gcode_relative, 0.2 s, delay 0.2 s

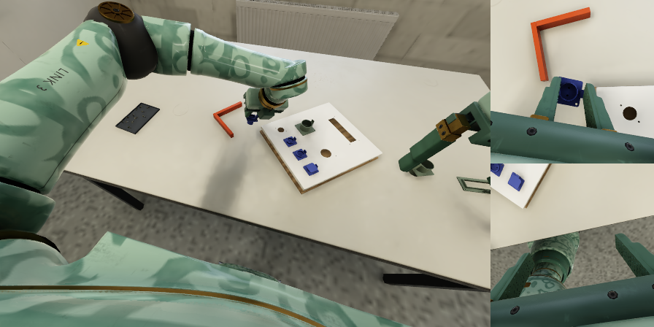R 370 -241 286, 0 0 -100, 0 -100 0, 110. L 601 105 111, 35 40 -85, 44 -87 -23, 31. Base. Head 15 58. Camera 170 18 510, 51 14 -85, 26 -97 0

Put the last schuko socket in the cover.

T2 G91 G1 X10.7 Y-30.4 Z-5.8 A-2.9 B-3.8 C4.0 S27.6
